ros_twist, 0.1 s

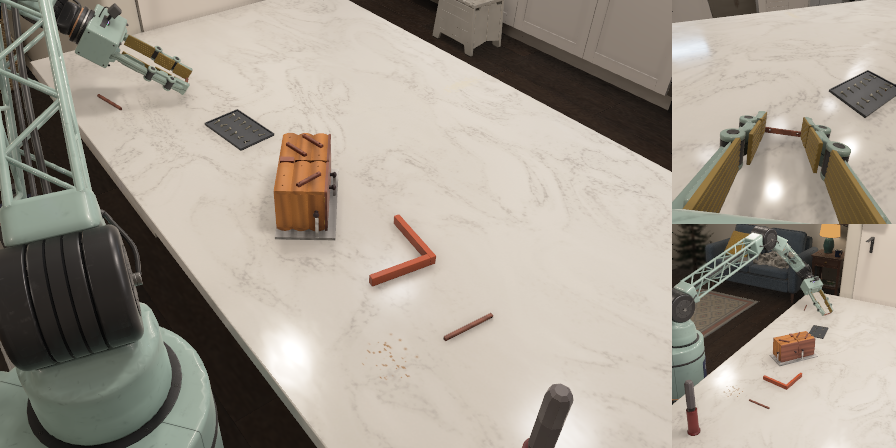R 934 340 47, 29 -76 -58, -95 -30 -9, 54. Base. Camera -384 -426 822, 73 20 -65, 26 -97 0

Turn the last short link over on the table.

twist: {linear: {x: -0.006, y: 0.012, z: -0.045}, angular: {x: -0.48, y: 0.03, z: 0.41}}
gripper: {position: 0.050}
cmd_vel: {linear: {x: 0.000, y: 0.000}, angular: {z: 0.00}}
